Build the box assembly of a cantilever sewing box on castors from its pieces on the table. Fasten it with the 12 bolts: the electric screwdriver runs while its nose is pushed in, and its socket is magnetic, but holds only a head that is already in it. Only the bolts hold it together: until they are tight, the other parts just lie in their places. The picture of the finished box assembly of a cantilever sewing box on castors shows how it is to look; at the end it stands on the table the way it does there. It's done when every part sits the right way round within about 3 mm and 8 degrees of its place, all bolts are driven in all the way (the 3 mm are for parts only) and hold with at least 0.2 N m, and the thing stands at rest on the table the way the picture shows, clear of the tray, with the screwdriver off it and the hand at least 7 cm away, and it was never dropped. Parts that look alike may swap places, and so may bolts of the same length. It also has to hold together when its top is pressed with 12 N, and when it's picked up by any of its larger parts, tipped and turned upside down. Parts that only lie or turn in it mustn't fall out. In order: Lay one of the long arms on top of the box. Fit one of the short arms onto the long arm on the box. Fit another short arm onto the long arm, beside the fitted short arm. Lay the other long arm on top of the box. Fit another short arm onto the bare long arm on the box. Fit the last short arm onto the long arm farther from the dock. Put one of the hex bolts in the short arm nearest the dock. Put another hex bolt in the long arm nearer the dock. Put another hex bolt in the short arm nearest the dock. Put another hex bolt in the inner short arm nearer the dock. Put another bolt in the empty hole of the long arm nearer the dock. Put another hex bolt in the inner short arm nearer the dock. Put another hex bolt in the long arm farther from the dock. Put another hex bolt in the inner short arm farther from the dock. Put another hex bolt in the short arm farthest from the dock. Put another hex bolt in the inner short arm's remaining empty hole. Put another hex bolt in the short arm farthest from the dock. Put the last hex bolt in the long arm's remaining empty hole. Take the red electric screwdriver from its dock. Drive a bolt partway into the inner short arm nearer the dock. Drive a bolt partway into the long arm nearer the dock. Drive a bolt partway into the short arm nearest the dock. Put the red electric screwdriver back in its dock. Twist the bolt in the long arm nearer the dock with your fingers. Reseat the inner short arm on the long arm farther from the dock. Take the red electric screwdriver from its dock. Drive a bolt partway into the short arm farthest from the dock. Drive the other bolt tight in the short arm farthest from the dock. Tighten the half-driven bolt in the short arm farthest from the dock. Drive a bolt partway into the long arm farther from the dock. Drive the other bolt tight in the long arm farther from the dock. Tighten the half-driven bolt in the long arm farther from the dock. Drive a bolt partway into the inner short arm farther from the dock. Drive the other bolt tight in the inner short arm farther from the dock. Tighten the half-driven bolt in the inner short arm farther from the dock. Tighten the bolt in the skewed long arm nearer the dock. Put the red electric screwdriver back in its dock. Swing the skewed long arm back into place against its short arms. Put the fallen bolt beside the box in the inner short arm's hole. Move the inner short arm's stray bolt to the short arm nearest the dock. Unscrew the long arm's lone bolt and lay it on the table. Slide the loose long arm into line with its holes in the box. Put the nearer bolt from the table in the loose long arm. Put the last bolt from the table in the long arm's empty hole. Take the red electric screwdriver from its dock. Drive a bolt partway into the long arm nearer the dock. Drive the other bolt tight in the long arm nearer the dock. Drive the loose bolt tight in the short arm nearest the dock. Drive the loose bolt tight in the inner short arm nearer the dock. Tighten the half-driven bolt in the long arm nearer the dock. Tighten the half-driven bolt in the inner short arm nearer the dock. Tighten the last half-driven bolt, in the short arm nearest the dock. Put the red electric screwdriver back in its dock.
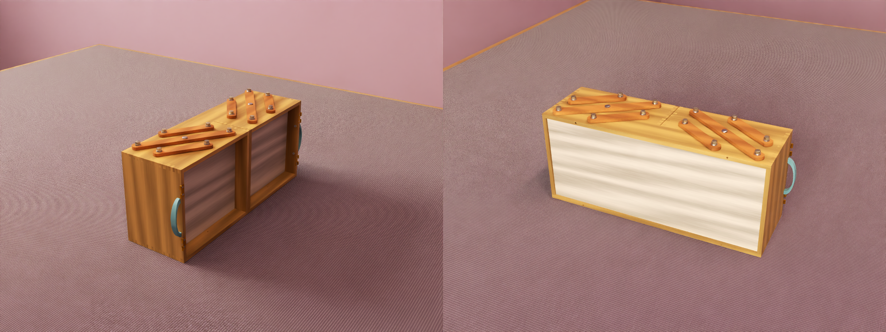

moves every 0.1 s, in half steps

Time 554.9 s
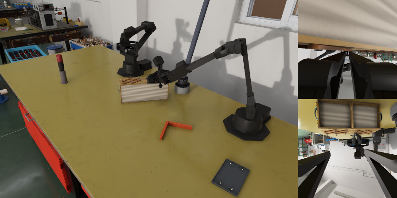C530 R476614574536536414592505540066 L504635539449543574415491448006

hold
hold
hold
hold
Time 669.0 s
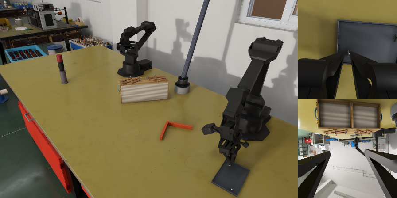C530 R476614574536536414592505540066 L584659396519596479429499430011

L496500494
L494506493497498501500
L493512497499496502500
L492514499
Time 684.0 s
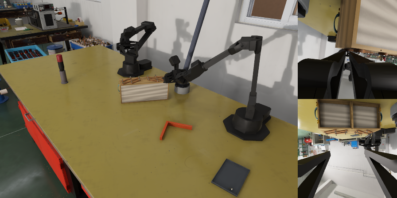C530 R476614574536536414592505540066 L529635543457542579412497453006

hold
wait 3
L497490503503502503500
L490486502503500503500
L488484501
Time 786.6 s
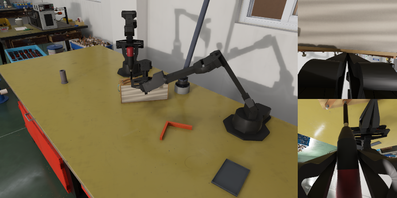C530 R477602518505568426599506512036 L497639530496540592400497497000

R508476492
R504476491
R500476491494500499500
R495476491
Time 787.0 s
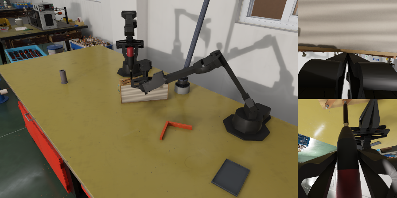C530 R477602518505568427599506513036 L497639530496540592400497497000

R495476491494502499500
R494476495
R493474501
R496474505
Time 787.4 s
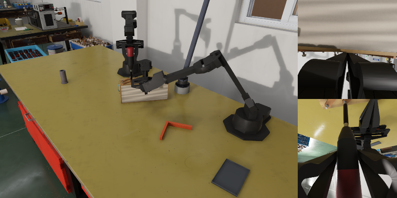C530 R477602518505568427599506512036 L497639530496540592400497497000

R500474504494500499500
R503476503
R504480500
R503482497
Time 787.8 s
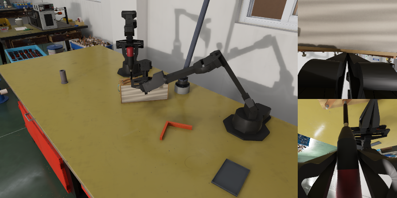C530 R477602518505568427599506512036 L497639530496540592400497497000

hold
hold
R503482497496498500500
hold
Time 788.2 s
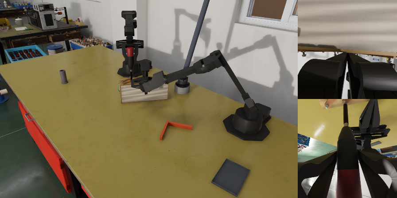C530 R477602518505568427599506512036 L497639530496540592400497497000

hold
hold
hold
hold
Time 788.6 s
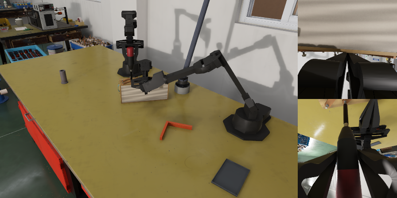C530 R477602518505568427599506513036 L497639530496540592400497497000

hold
R502472495492500499500
R503460493
R502452490
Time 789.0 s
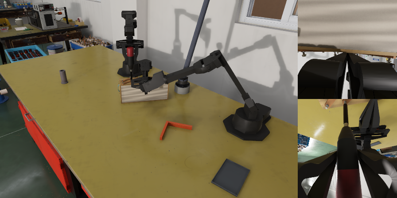C530 R477602518505568427599506513036 L497639530496540592400497497000

R502444490
R502444490
R501448492491500500500
hold
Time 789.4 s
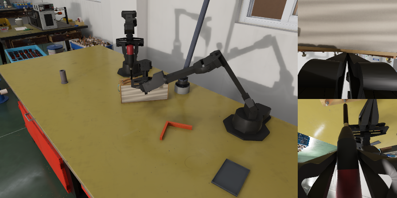C530 R477599518505568427599506513036 L497639530496540592400497497000

hold
hold
hold
hold
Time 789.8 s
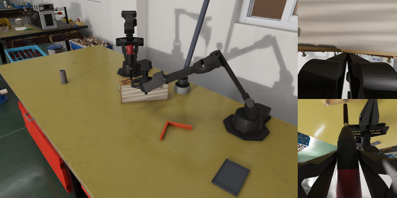C530 R477599518505569427599507513036 L497639530496540592400497497000

hold
hold
hold
hold
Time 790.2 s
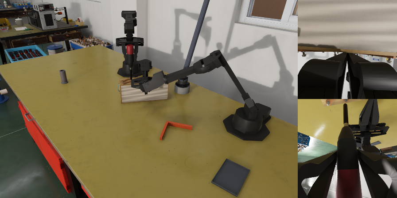C530 R477598518505569427599507513036 L497639530496540592400497497000

hold
hold
hold
hold
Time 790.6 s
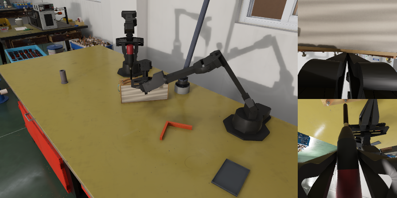C530 R477598518505569427599507513036 L497639530496540592400497497000

hold
hold
hold
hold
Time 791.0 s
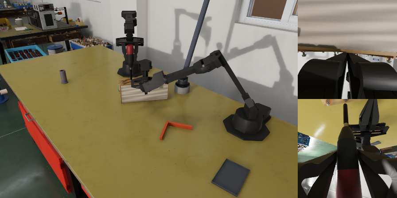C530 R477598518505569427599507513036 L497639530496540592400497497000

hold
hold
hold
hold
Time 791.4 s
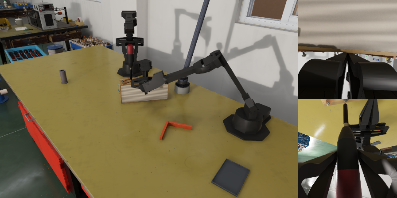C530 R477598518505569427599507513036 L497639530496540592400497497000

hold
hold
hold
hold
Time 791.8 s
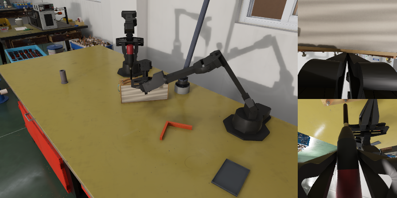C530 R477598518505569427599507513036 L497639530496540592400497497000

hold
hold
hold
hold
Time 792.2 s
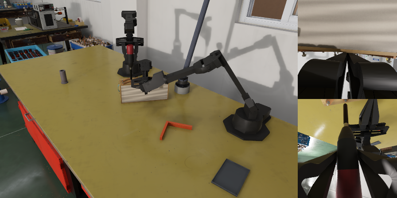C530 R477598518505569427599507513036 L497639530496540592400497497000

hold
hold
hold
hold
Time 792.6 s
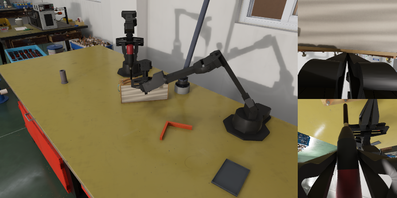C530 R477598518505569427599507513036 L497639530496540592400497497000

hold
hold
hold
hold
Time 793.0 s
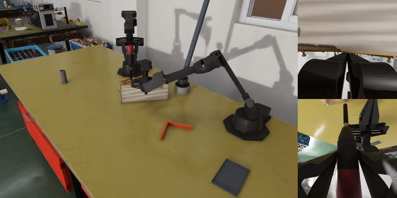C530 R477598518505568427599507513036 L497639530496540592400497497000

hold
hold
hold
hold
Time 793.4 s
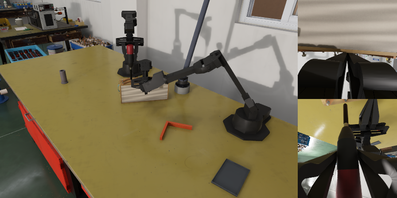C530 R477598518505568427599507513036 L497639530496540592400497497000

hold
hold
hold
hold
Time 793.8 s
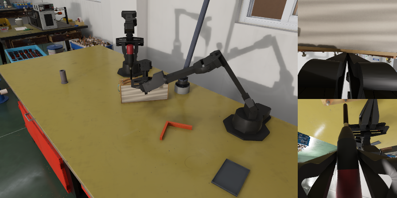C530 R477598518505568427599507513036 L497639530496540592400497497000

hold
hold
hold
hold
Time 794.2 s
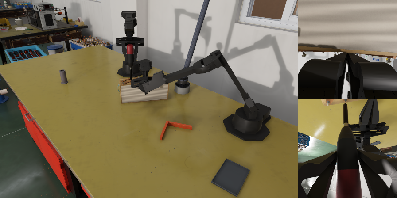C530 R477598518505568427599507513036 L497639530496540592400497497000

hold
hold
hold
hold
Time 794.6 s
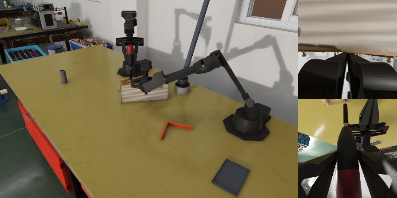C530 R477598518505568427599507513036 L497639530496540592400497497000

hold
R503464503
R502464510487498499500
R503466512
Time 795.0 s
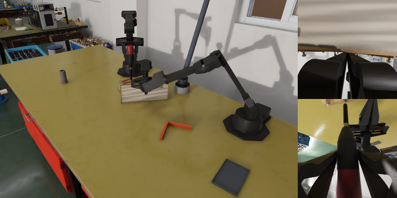C530 R477599518505568427599506513036 L497639530496540592400497497000

R504466511
R503466508
R503468503
R503470503
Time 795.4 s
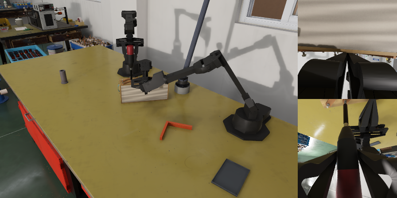C530 R477600519505568427599506513036 L497639530496540592400497497000

R503470503
R503470503
R503470503
R504470502
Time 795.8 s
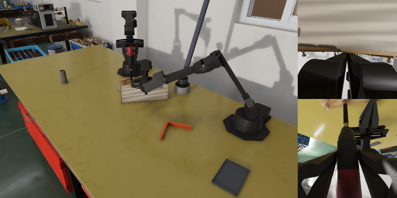C530 R477601519505568427599506513036 L497639530496540592400497497000

hold
R504466502
R504466502
hold
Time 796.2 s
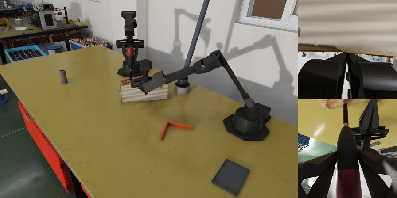C530 R477602519505568427599506513036 L497639530496540592400497497000

hold
hold
hold
hold
